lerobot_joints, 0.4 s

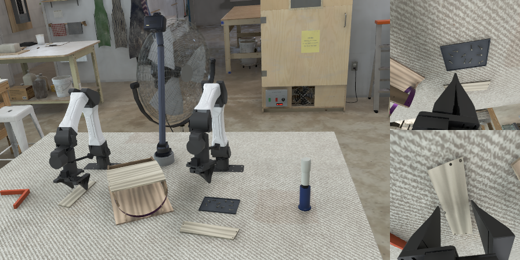R joints -3 2 124 49 91 4, 299 -311 24, 8 -1 -100, 12 99 0, 69. L joints 5 6 101 63 91 -21, 359 290 105, 17 0 -99, 43 90 7, 0. Camera 1657 535 852, -91 -20 -37, -18 98 -8
{"right_j1.pos": -3.0, "right_j2.pos": 2.1, "right_j3.pos": 124.4, "right_j4.pos": 48.7, "right_j5.pos": 90.6, "right_j6.pos": 3.8, "right_grip.pos": 92, "left_j1.pos": 5.4, "left_j2.pos": 5.7, "left_j3.pos": 101.4, "left_j4.pos": 63.1, "left_j5.pos": 90.7, "left_j6.pos": -20.8, "left_grip.pos": 0}

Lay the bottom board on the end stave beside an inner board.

{"right_j1.pos": -3.1, "right_j2.pos": 3.4, "right_j3.pos": 125.3, "right_j4.pos": 46.5, "right_j5.pos": 90.6, "right_j6.pos": 3.8, "right_grip.pos": 93, "left_j1.pos": 5.4, "left_j2.pos": 5.7, "left_j3.pos": 101.4, "left_j4.pos": 63.1, "left_j5.pos": 90.7, "left_j6.pos": -20.8, "left_grip.pos": 0}
